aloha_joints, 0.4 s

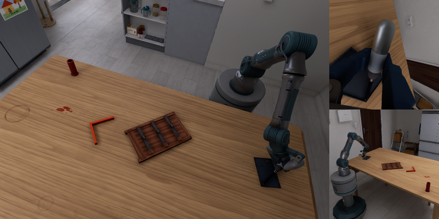R joints -8 34 103 55 47 6, 589 230 50, 7 61 -79, 60 60 52, 29. Torso joints 11. Base. Camera 1109 -304 887, -60 -12 -79, -31 95 9
[-0.146, 0.586, 1.800, 0.954, 0.813, 0.113, 0.32, 0.011, 0.000, 0.000, 0.000]

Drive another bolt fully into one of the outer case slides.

[-0.104, 0.574, 1.916, 1.287, 0.796, -0.218, 0.00, 0.011, 0.000, 0.000, 0.000]
